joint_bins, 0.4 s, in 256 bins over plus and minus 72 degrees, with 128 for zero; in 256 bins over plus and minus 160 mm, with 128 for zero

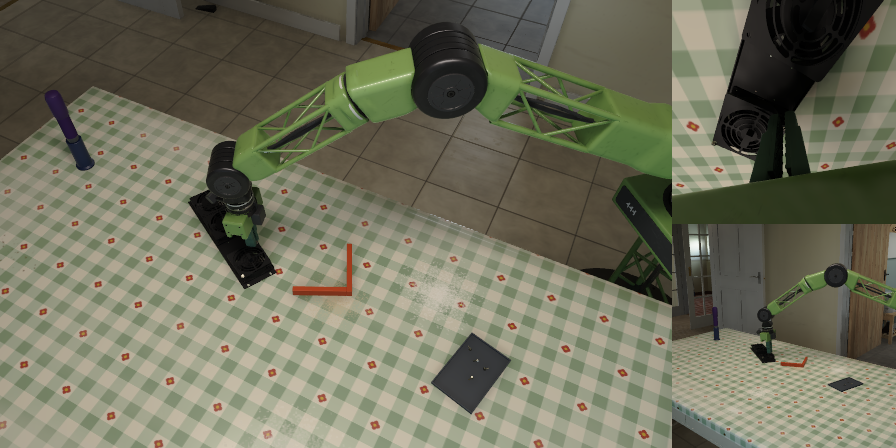R joints 13 63 62 1 59 -166, 1052 -231 23, -7 4 -100, -48 -88 0, 6. Torso joints 605. Base. Camera 1068 584 1084, -16 -60 -78, -97 25 0

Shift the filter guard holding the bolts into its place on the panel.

128 128 128 128 128 128 0 128 128 128 128
